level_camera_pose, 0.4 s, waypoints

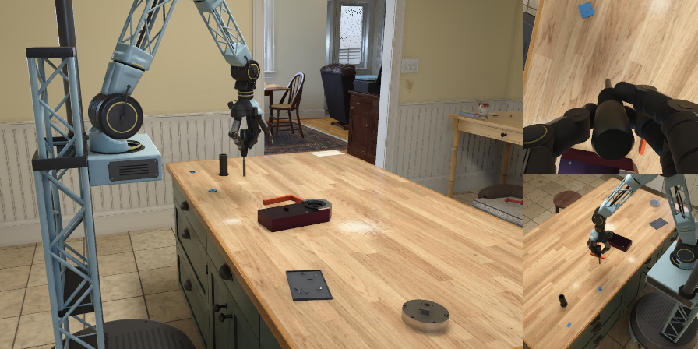R -59 382 1832, 0 100 6, 78 -4 62, 17, tips 0 -23 175, 30 12 177, 0 17 178, -30 95 176. Camera 1362, 0 26 96, 100 0 0
R485596708500600506578496562017t500500500i500500500m500500500r500500500

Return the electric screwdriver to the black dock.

R479594731500600506570496571002t500520492i500487494m500482492
